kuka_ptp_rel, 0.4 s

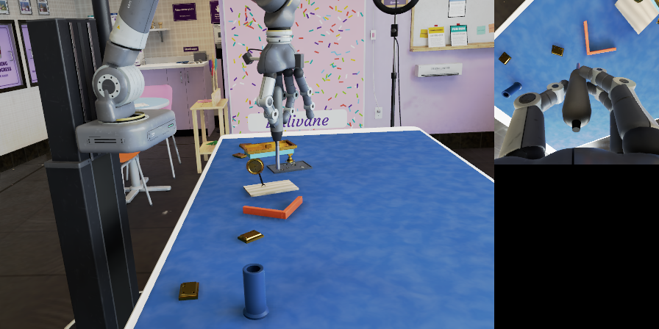R joints -3 20 -21 99 -13 76 -108, 561 -129 296, -4 1 -100, 41 91 -1, 22, tips 0 -22 175, 30 12 177, 0 23 176, -30 95 176. Torso joints 747. Base. Camera 780 -1210 504, -26 92 -28, 96 26 -6

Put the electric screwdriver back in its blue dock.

PTP_REL {A1 9.88, A2 5.90, A3 -0.71, A4 -7.48, A5 1.06, A6 2.48, A7 -11.22}
GRIP(7.0)
